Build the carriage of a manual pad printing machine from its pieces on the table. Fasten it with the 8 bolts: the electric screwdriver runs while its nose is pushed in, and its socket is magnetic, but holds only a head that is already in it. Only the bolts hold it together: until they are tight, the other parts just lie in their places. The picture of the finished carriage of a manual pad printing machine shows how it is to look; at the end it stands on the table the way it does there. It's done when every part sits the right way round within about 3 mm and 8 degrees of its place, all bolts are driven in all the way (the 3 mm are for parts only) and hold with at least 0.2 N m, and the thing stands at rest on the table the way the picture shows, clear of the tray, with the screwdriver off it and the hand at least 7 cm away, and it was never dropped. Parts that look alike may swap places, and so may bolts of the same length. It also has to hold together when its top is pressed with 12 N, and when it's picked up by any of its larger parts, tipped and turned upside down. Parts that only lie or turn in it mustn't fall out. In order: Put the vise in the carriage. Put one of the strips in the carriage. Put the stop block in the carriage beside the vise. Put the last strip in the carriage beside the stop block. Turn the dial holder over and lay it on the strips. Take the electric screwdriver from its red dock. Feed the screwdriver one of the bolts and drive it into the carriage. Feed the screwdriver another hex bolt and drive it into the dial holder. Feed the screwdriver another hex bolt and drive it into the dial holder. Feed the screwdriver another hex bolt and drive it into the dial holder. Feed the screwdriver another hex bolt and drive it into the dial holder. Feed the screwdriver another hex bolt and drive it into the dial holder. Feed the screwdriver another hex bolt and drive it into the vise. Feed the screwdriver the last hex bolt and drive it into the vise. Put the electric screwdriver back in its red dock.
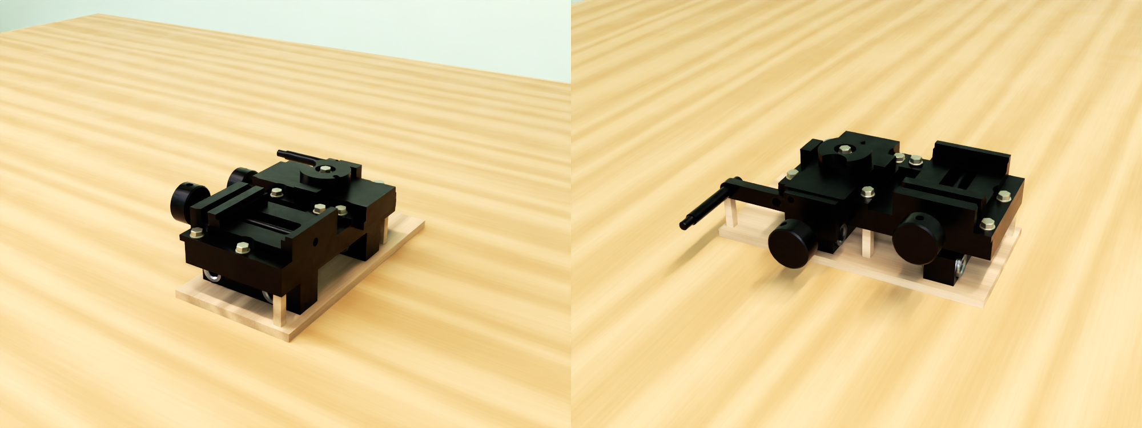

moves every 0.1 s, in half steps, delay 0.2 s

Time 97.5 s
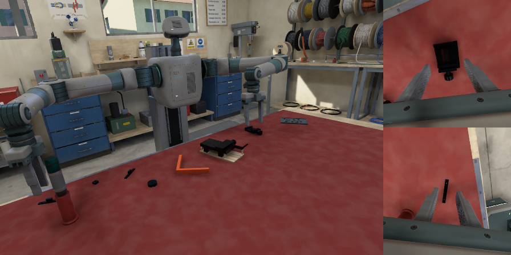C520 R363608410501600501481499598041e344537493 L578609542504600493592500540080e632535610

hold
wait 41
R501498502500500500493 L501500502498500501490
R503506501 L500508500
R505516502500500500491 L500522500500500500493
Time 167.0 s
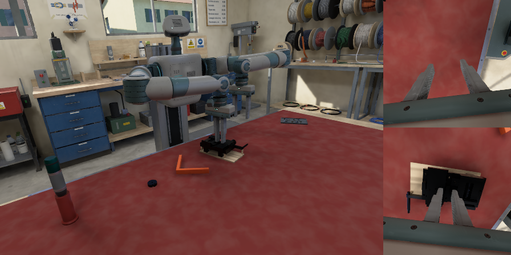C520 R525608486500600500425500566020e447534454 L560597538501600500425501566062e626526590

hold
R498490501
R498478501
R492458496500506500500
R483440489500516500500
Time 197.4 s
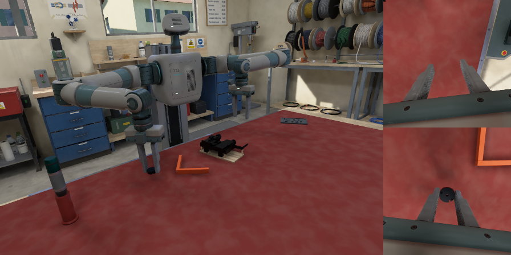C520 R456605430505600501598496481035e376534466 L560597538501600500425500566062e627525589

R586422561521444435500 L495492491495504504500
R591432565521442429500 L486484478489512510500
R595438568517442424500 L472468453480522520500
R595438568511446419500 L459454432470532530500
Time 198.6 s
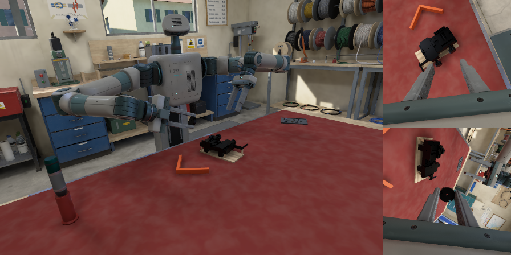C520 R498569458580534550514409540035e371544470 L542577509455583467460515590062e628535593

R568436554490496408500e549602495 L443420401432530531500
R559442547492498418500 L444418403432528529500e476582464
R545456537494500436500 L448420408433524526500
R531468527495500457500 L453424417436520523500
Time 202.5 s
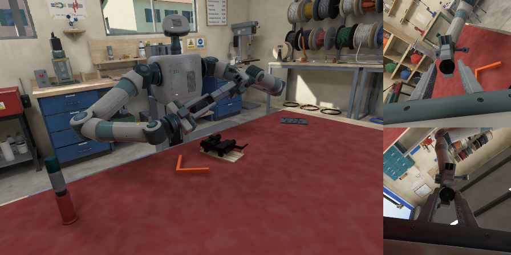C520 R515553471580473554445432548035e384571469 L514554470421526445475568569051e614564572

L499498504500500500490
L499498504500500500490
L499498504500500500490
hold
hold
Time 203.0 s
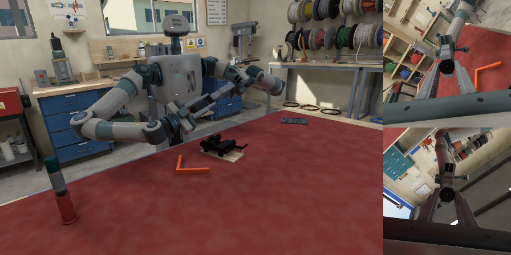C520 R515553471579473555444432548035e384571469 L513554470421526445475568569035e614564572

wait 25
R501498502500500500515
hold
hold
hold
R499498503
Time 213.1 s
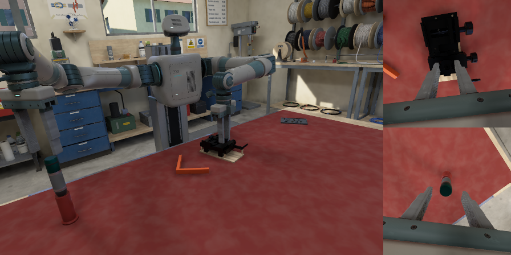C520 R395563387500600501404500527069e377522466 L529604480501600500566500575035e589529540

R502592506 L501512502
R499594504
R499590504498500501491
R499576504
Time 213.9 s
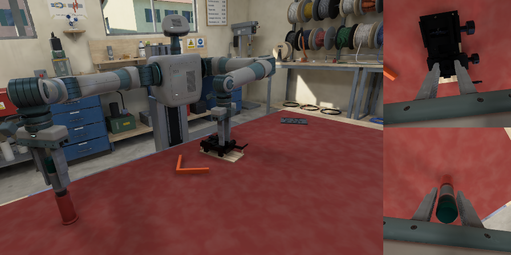C520 R396590388500600500404500527046e371532469 L529607480500600499566500575035e589531540

hold
hold
hold
R501496504500500500460
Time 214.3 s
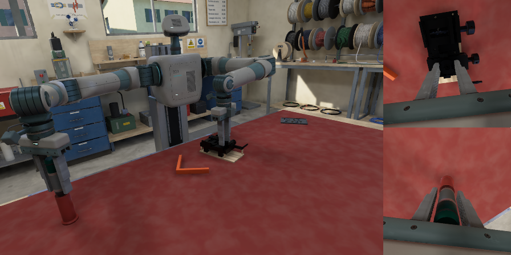C520 R396594388500600500404500527046e371534469 L529607480500600499566500575035e589531540

R501496504500500500460
R499496504500500500466
hold
hold
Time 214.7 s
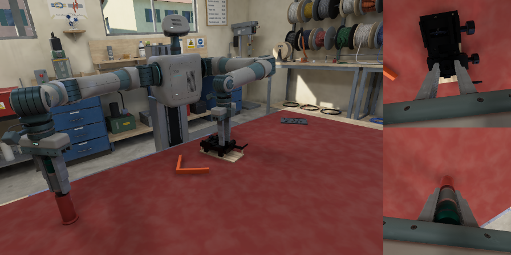C520 R396594388501600500404500527034e371534469 L529607480500600499566500575035e589531540

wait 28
L499500504
L498502505
L498504505
L496504501
L498504501
L500502500
L503502501
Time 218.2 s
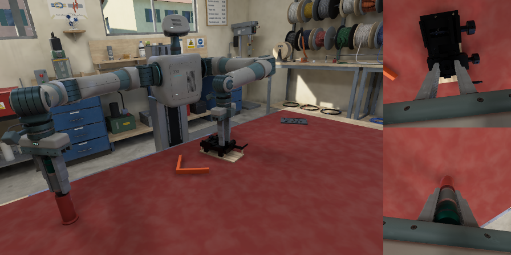C520 R396594388501600500404501527034e370534469 L529607480501600499566500575035e589531540

L506502504
L506502506
L503502509
L502502510
L498502511
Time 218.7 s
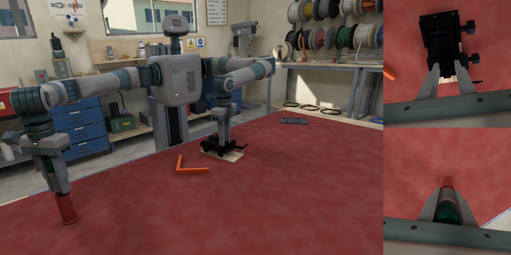C520 R396594388501600500404501527034e371534469 L529608480500600499566500575035e589531540

L495502510
L496502506
L498504505
L499504504
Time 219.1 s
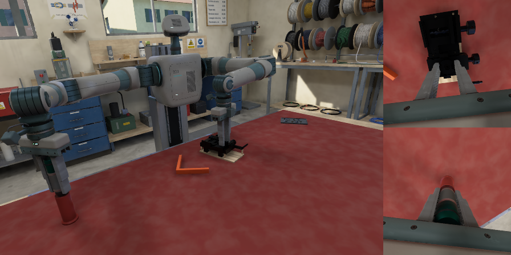C520 R396594388501600500404501527034e370534469 L529608480501600499566501575035e589531541

hold
L502506506
hold
hold
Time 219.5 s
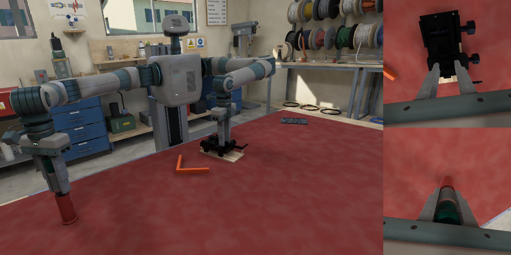C520 R396594388501600500404501527034e370534469 L529608480501600499566500575035e589531540

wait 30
L500504506
L502502506
L502500506501500502514
L502500506501500502508
hold
L499498503500502500500
L499494503
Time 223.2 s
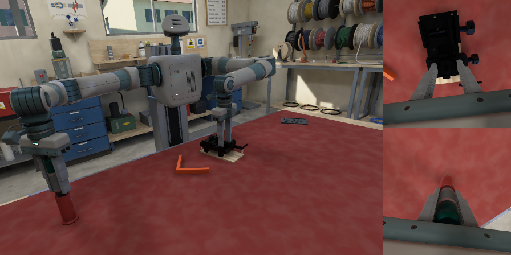C520 R396594388501600500404501527034e371534469 L529608480500600500566500575043e589531541

L499482503
L505470507500498500500
L523456522500494500500
L545454541500488500503
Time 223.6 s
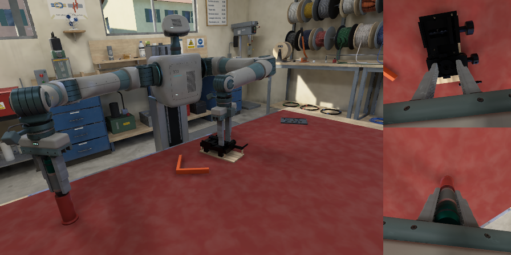C520 R396594388501600500404501527034e370534469 L529607480500600500566500575043e589531541

L567466561500482500500
L582482575500478500494
L591492582500476500500
L594496583500476500500
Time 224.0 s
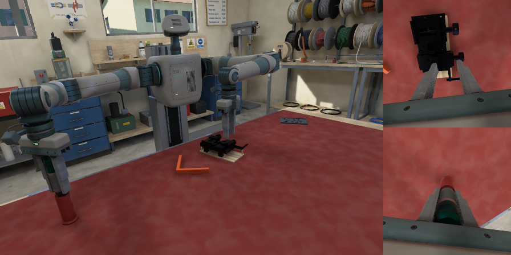C520 R396594388501600500404501527034e371534469 L537600487500600500561500579044e595527546

L594496585500474500500e575494590
L593496586502474499497
L593496586502474499507
L593498586503476501500
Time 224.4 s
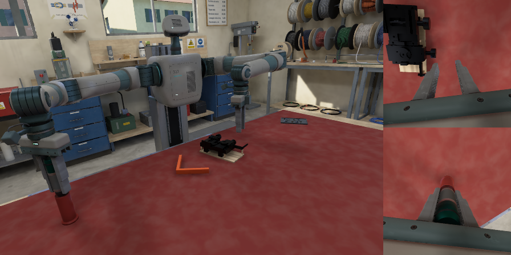C520 R396594388501600500404501527034e370534469 L551600498500600499550501586040e609526560

L594498585502476499500
L594500585502476499497
L594500585500474500507e548500610
L595500587500474500500
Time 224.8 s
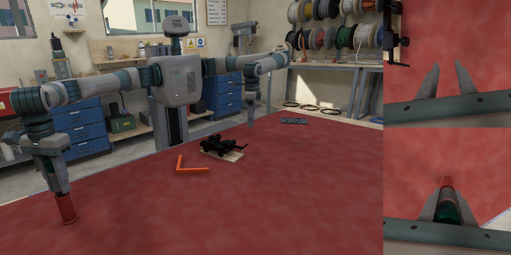C520 R396594388501600500404501527034e371535469 L568600514500600500536500593036e621526577

L595498587500474500500
L594498585502476499497
L594498583502476499507
L594498583502476499507e519504612
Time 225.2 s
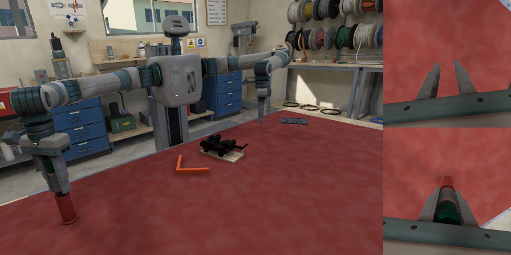C520 R396594388501600500404501527034e371535469 L584600527500600499521501598034e629526597

Re509498495 L594500583500474500500
L594500585500474500507
L594500585500474500500
L594500585502474499500
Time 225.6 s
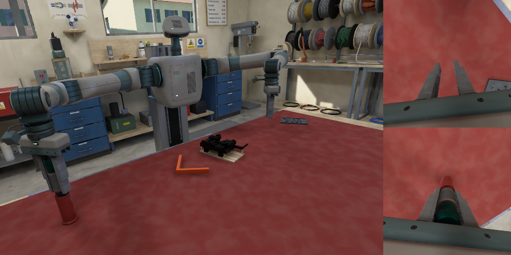C520 R396594388501600500404501527034e371535469 L600600541500600500507500600031e633527617

L594498585502476499500
L594498585500476500497
L593498586499476498500
L593500586499474498500e485506588
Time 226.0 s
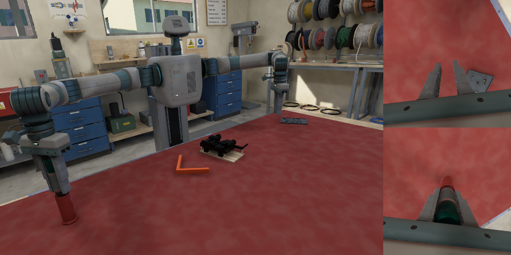C520 R396594388501600500404501527034e371534469 L616600554500600500492500600025e633529636

L593502586501474497500
L589506583502476499500
L583522576502478499500
L572538565500480500503
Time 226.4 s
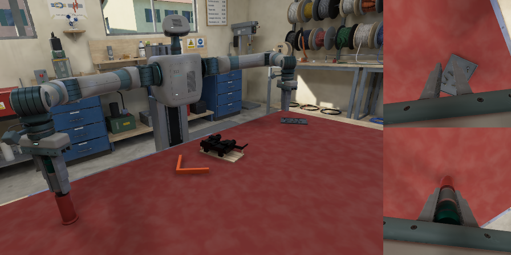C520 R396594388501600500404501527034e371534469 L632600568500600500478500598025e631531652

L554558549499486498500
L536568534499490498495
L518562519
L508546510
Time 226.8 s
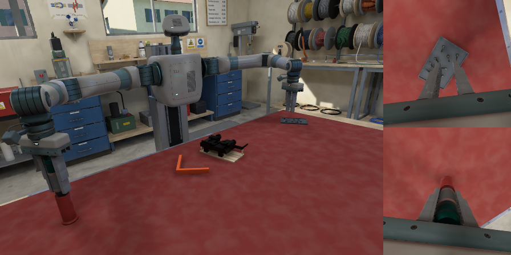C520 R396594388501600500404501527034e371534469 L643607578500600500468500595028e629533662

L501524504
L501510502500500500500
hold
hold
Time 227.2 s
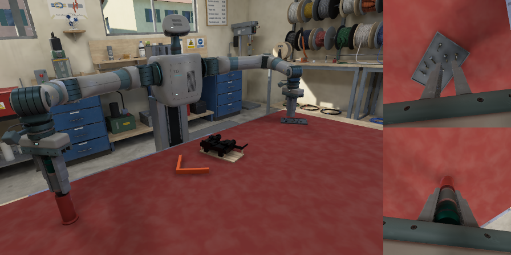C520 R396594388501600500404501527034e371534469 L645614580500600500466500594023e628535663

hold
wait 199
L499500503500500500492
L496504501
L494512502500498500487
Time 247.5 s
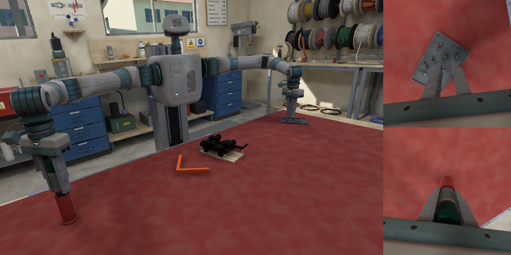C520 R396594388501600500404501527034e371533469 L645615580500600500466500594023e628535662

L494520500
L494526500
L496526501500498500500
L498522501
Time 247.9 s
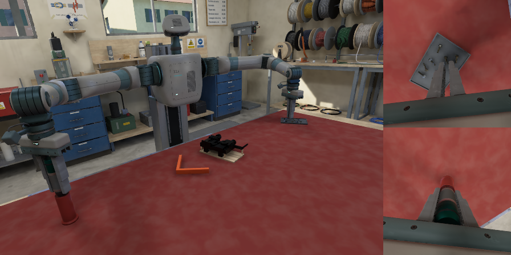C520 R396594388501600500404501527034e371533469 L644617579500600500466500594010e628536662

L499516503
hold
hold
hold
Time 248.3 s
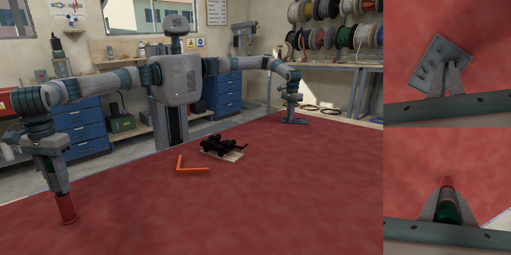C520 R396594388501600500404501527034e371533469 L644620579500600501465499594010e629537661

L499500503500500500491
hold
hold
hold
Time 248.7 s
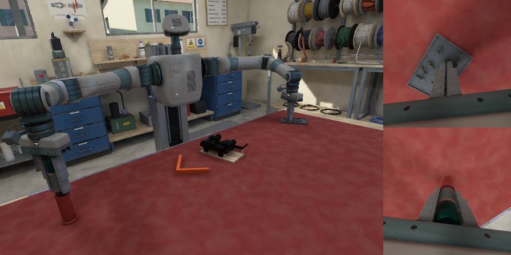C520 R396594388501600500404501527034e371533469 L644620579500600500465500594002e629537661

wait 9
R499494503 L498494501
R501486502 L497482499498500501500
R501470502 L486470486497500503500
R501448502 L467462461493498511500e508486474
R500422500e516482492 L444464433492498520500
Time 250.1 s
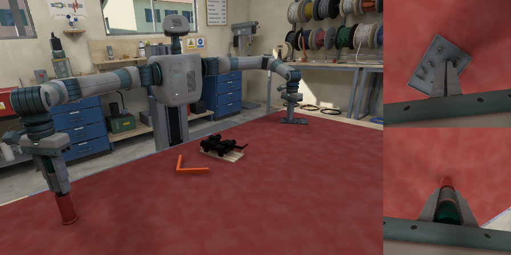C520 R396594388501600500404500527034e371533469 L643620579500600500465500594003e629537662

R500400500 L426470412489498527500e518490438
R502388499e531470485 L416478403487498530500
R504374501 L413476395486498531500e517492428
R519386512500496500500e531464487 L411480396486498531500
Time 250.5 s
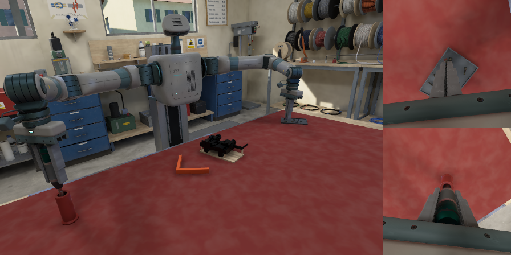C520 R396586388501600500404501527034e372530468 L637615572493600497464500593003e630536656

R547410530499492498500 L413478395486498533500e513496425
R576444547501488496500 L412480398486498533500
R596468559500484494500 L411476396486498531500
R607484566501484491500 L411476396486498531500
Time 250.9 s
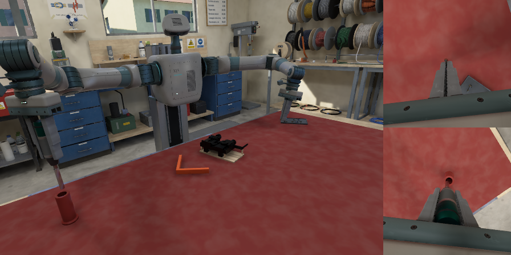C520 R399566388501600500403501525034e376524467 L621611552474596489463500593003e633536644

R611494571502482489500 L411474396484498531500e504514424
R612494570502484489500 L411474396484498531500
R611496573502482489500 L413476395486496531500
R611494573500482489500e511502494 L413476395486496531500
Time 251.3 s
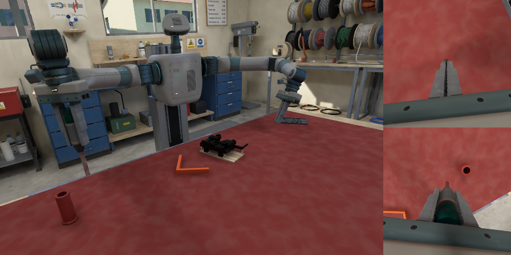C520 R416562398505600500401505516034e373524468 L606607535457589482462500592003e634537632

R611496573500482489500 L414476397486496533500e492530420
R611496571500484489500e519498489 L415478399484498533500
R612496570502484489500 L414474397484498531500
R613500572503482490500 L417478398486498531500e483540419
